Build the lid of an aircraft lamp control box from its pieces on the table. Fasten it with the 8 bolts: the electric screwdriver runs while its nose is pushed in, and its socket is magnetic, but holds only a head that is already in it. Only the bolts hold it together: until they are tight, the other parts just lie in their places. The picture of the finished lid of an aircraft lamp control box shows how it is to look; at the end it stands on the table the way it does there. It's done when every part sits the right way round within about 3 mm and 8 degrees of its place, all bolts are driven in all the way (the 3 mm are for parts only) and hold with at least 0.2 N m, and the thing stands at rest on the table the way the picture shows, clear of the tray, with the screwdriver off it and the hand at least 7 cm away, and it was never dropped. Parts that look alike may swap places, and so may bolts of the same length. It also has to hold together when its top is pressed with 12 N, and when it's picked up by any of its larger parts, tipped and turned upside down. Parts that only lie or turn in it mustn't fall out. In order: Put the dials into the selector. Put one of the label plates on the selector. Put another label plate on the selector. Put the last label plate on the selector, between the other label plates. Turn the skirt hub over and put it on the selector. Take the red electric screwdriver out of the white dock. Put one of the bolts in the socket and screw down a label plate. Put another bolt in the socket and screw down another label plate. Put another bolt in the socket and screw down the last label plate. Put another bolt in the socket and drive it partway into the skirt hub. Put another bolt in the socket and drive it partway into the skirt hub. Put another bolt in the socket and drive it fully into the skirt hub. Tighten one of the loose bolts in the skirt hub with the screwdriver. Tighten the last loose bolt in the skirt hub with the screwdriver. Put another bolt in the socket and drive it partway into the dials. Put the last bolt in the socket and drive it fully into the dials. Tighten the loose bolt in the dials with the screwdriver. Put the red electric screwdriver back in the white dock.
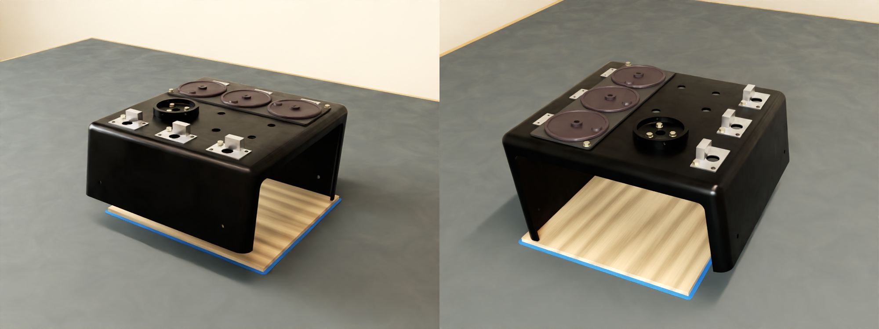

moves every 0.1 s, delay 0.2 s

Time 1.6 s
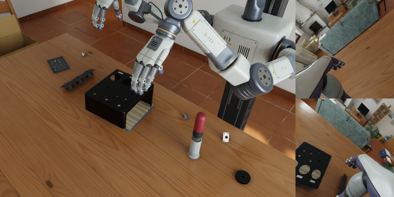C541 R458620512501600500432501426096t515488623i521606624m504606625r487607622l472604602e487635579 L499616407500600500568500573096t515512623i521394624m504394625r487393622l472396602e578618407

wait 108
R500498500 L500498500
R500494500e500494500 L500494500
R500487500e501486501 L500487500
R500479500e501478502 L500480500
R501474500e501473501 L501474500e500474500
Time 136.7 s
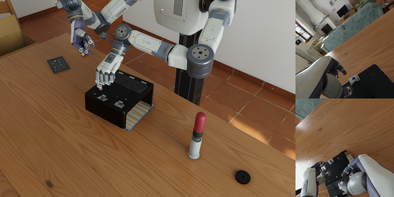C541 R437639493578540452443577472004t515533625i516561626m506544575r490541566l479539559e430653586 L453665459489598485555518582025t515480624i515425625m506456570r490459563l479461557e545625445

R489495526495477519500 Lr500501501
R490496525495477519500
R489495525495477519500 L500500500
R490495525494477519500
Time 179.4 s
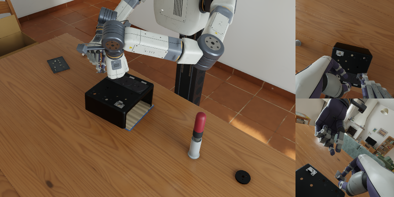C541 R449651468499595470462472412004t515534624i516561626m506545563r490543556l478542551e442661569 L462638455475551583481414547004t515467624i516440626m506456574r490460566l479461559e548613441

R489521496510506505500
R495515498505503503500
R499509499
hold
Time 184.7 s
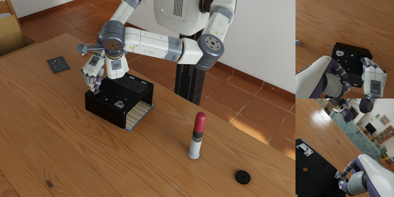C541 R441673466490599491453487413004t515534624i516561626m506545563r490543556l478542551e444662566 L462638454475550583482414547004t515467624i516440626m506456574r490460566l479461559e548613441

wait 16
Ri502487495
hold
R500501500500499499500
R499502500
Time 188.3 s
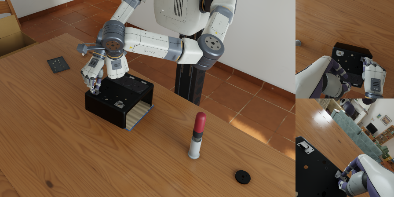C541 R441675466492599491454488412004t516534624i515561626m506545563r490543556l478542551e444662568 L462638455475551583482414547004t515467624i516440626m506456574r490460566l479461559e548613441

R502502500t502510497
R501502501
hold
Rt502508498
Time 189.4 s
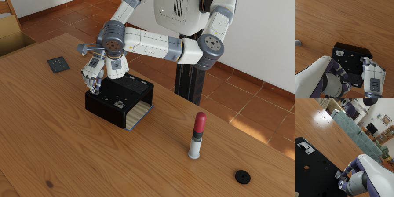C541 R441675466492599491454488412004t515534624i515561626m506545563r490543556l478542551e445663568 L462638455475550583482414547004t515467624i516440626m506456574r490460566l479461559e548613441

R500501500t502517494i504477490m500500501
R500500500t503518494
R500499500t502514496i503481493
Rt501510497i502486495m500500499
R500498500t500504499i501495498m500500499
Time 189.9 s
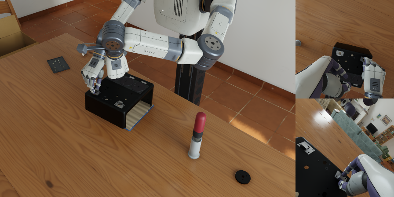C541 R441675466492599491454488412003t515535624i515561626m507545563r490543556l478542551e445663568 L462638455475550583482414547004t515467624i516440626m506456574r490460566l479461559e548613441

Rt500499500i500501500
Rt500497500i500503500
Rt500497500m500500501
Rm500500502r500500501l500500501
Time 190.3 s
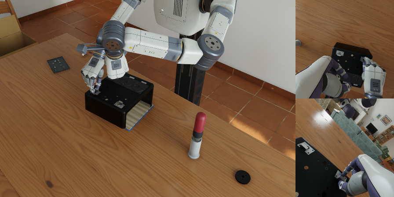C541 R441675466492599491454488412005t515534624i515562626m507545562r490543556l478542551e445662567 L462638454475550583482414547004t515467624i516440626m506456574r490460566l479461559e548613441

Rt500498500r500498504l500498504
Rm500499506r500499503l500499503
Rm500499504r500498506l501498505
R500498500t500499500m500499507l500500503
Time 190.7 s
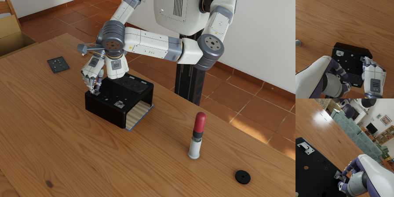C541 R441675466492599491454488412009t515531624i515564626m507545564r490541558l478541553e444662567 L462638454475550583482414547004t515467624i516440626m506456574r490460566l479461559e548613441

R500495500m500500505r500500504l500500503
R500490500m500500505r500500502l500500502
R500487500t500495500i500504500r500500502
R500485500t500485500i500515500r500500502
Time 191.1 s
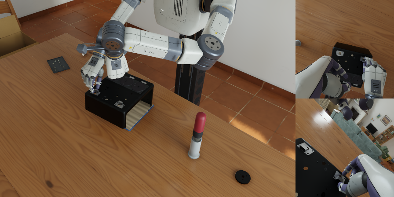C541 R441673466492599491454488412009t515530624i515564626m507544572r490541564l478540557e444662567 L462638454475550583482414547004t515467624i516440626m506456574r490460566l479461559e548613441

R500486500l501500501
R500490500t500490500
Rt500496500
Rl500499501
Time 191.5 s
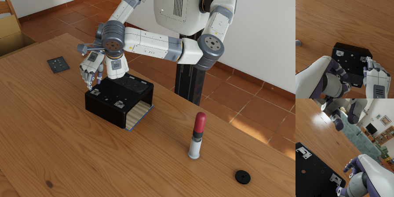C541 R441668466492599491454488412029t515517624i515578626m507544574r490541566l478540559e443660565 L462638454475550583482414547004t515467624i516440626m506456574r490460566l479461559e548613441

hold
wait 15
Rt500504500i500496500
R501505500500501498500t500512500i500488500
R502511500499502495500t500512500i500488500
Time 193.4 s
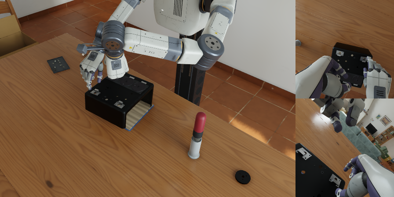C541 R441667466492599491454488412032t515514624i515579626m507544574r490541566l478539560e443660565 L462638454475550583482414547004t515467624i516440626m506456574r490460566l479461559e548613441

R503515500498502494500t500511500i500494500
R503515500498501495500t500503500i500494500
R501513500499501497500t500503500
R500510500i500494499
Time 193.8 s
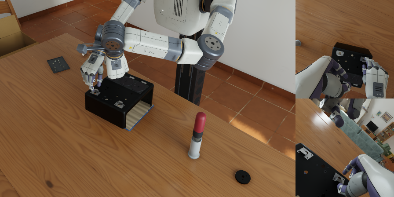C541 R442672466498599489452489413014t515527624i515568626m507544574r490541566l478539560e445662566 L462638454475550583482414547004t515467624i516440626m506456574r490460566l479461559e548613441

R499506500i500499499
R500505500
hold
hold
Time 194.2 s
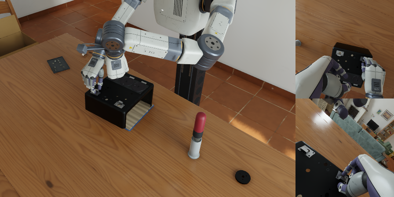C541 R443675466499599489451490414009t515529624i516563625m507544574r490541566l478539560e446664568 L462638454475550583482414547004t515467624i516440626m506456574r490460566l479461559e548613441

Rt500504500i500497500
hold
hold
Rt500503499i500498499l501500499
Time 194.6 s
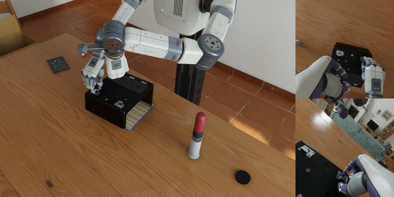C541 R443675466499599489451490414008t515530624i516563625m507544574r490541566l478539560e446664568 L462638455475551583482414547004t515467624i516440626m506456574r490460566l479461559e548613441

Rt501507498i501494498m500500498r500500498l501501498
Rt501511497i502491497m500500497r500500497l501500497
Ri501492498m500500497l501500497
Rt500506498m500500497r500500497
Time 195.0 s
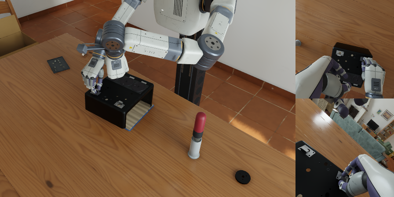C541 R443676466499599489451490413000t516536623i516558624m507544573r490541565l479539558e446664568 L462638455475550583482414547004t515467624i516440626m506456574r490460566l479461559e548613441

Rm500500497r500500497l500500498
Rt500506498i501494498m500500497l500500498
Rm500500497r500500497l500500498
Rt501507498m500500497l500501498
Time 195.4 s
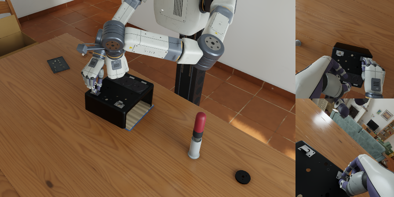C541 R443676466499599489451490414000t516538623i516557624m507544568r490540561l479539555e446664568 L462638454475550583482414547004t515467624i516440626m506456574r490460566l479461559e548613441

Rm500500497r500501497l500501498
Rm500500497l500501498
Ri501493498r500501498
Rm500501498r500501498l500501499
Rl500501499
Rr500501499
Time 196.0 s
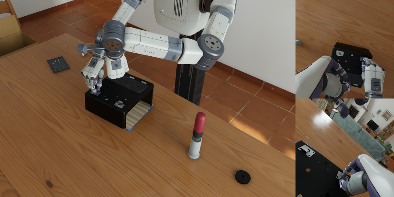C541 R443676466499599489451490414000t516538623i516557624m507544564r490541557l478541552e446664568 L462638454475550583482414547004t515467624i516440626m506456574r490460566l479461559e548613441

Rr500502499
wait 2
R500499500
R500496500
R500488499
R500478499e494490493
R500475500
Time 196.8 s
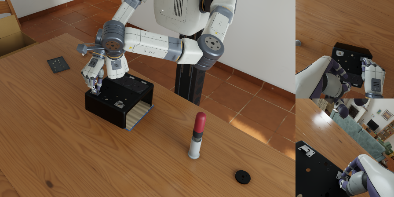C541 R443675466499599489451490414000t516538623i516556624m507545563r490543556l478541551e446664568 L462638454475550583482414547004t515467624i516440626m506456574r490460566l479461559e548613441

R500477500
R500485500
hold
hold
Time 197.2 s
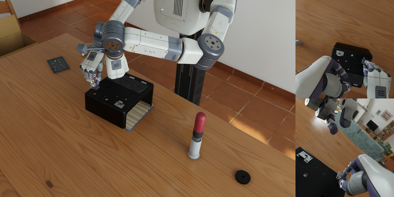C541 R443666466499599489451490414000t516538623i516556624m507545563r490543556l478541551e444660565 L462638455475550583482414547004t515467624i516440626m506456574r490460566l479461559e548613441

hold
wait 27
Ri501493498
hold
hold
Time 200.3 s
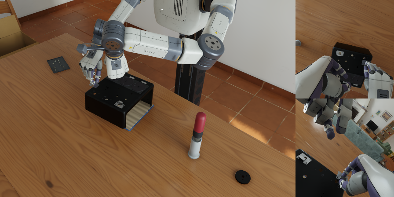C541 R443665466499599489451490413000t516538623i516556624m507545563r490543556l478541551e444660564 L462638454475550583482414547004t515467624i516440626m506456574r490460566l479461559e548613441

Ri501492497
hold
hold
Rt501508498
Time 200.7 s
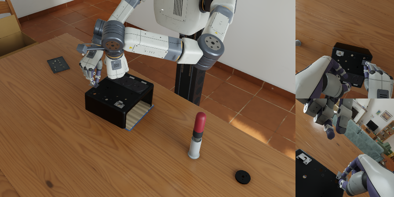C541 R443665466499599489451490413000t516538623i516556624m507545563r490543556l478541551e444660564 L462638454475550583482414547004t515467624i516440626m506456574r490460566l479461559e548613441

hold
hold
hold
hold
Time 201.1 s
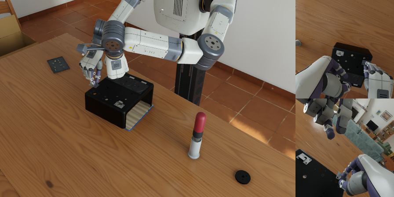C541 R443665466499599489451490413000t516537623i516556624m507545563r490543556l478541551e444660564 L462638454475550583482414547004t515467624i516440626m506456574r490460566l479461559e548613441

hold
R500501500
R500504500500501500500
R499508500499503500500
R499512500499505499500
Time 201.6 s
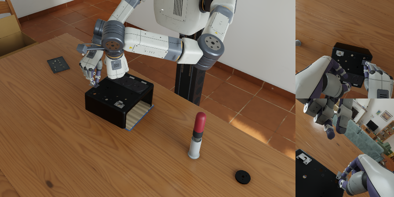C541 R443665466499599489451490414000t516537624i516556624m507545563r490543556l478541551e444660564 L462638454475550583482414547004t515467624i516440626m506456574r490460566l479461559e548613441

R500515500499505499500
R500516499499505499500
R500514499499504499500
R499511500499503500500
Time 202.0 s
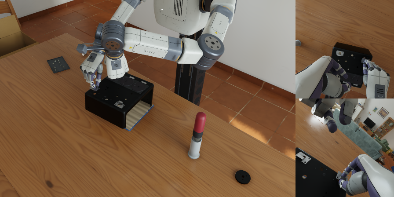C541 R442670466500599488445489417000t516537624i516556624m507545563r490543556l478541551e445662565 L462638454475550583482414547004t515467624i516440626m506456574r490460566l479461559e548613441

R499507501
R500505501
R500503500
R500503500
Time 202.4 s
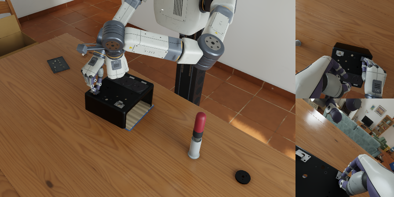C541 R442674466499599487443489419000t516537624i516556624m507545563r490543556l478541551e447664567 L462638454475550583482414547004t515467624i516440626m506456574r490460566l479461559e548613441

hold
R500501500
hold
Rt502509497
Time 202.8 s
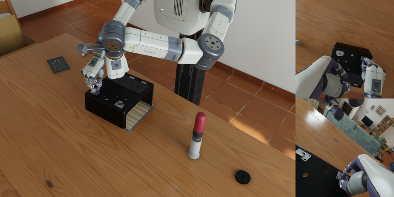C541 R442675466499599486443489419000t516537624i516556624m507545563r490543556l478541551e448664567 L462638454475550583482414547004t515467624i516440626m506456574r490460566l479461559e548613441

hold
hold
hold
hold
hold
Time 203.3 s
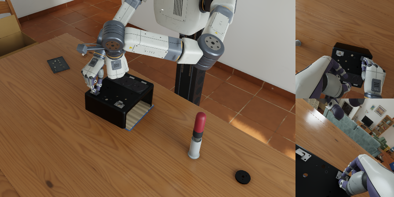C541 R442675466499599487443489419000t516538624i516556624m507545563r490543556l478541551e448664567 L462638454475550583482414547004t515467624i516440626m506456574r490460566l479461559e548613441

hold
hold
hold
hold
hold
Rt501508497
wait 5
R499501500502499499500
R499502500
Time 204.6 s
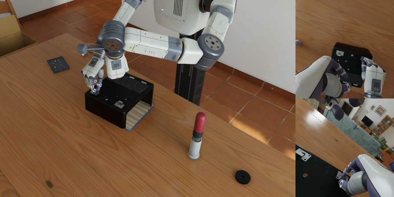C541 R442675466499599487443489419000t516538623i516556624m507545563r490543556l478541551e448664567 L462638454475550583482414547004t515467624i516440626m506456574r490460566l479461559e548613441

R499502499
R500502500501499500500
R500502500
R500502500
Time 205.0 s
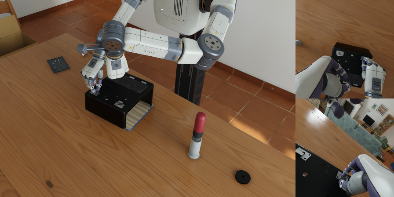C541 R442676466500599488443491418000t516538623i516556624m507545563r490543556l478541551e447664567 L462638454475550583482414547004t515467624i516440626m506456574r490460566l479461559e548613441

R501503499
hold
R501503500t501508498
R500503501
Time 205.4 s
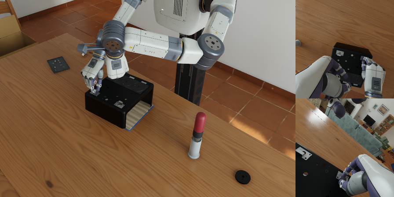C541 R442676466500599489444491418000t516538623i516556624m507545563r490543556l478541551e447664567 L462638455475551583482414547004t515467624i516440626m506456574r490460566l479461559e548613441

R499503502
R498503502i501491497
R498503500
R498503499
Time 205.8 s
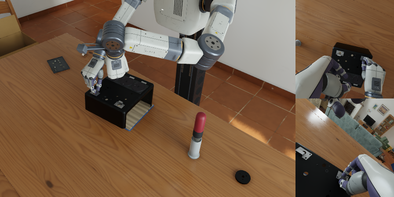C541 R442676466500599489444491418000t516539623i516557624m507545563r490543556l478541551e447664567 L462638454475550583482414547004t515467624i516440626m506456574r490460566l479461559e548613441

R498503498
R499503497
R501503498
R503503499
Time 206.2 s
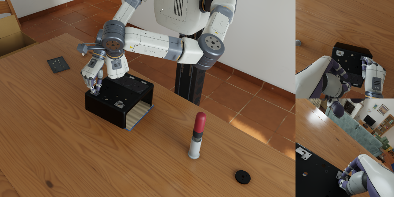C541 R442676465500599489444491418000t516537624i516556624m507545563r490543556l478541551e447664567 L462637455475551583482414547004t515467624i516440626m506456574r490460566l479461559e548613441

R503503501
R502503502
R500503503
R498503503
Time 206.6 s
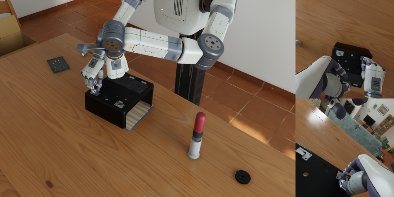C541 R442676466500599489444491418000t516538624i516556624m507545563r490543556l478541551e448664566 L462638455475551583482414547004t515467624i516440626m506456574r490460566l479461559e548613441

R497503501
R497503499t500507498
R498503497
R499503497
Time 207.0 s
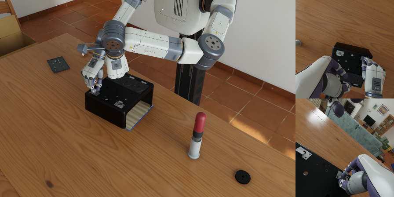C541 R442676466500599489444491418000t517538624i516556624m507545563r490543556l478541551e447664567 L462638455475550583482414547004t515467624i516440626m506456574r490460566l479461559e548613441

R501503498t500509497 L499501499
R502503499
R502503501
hold
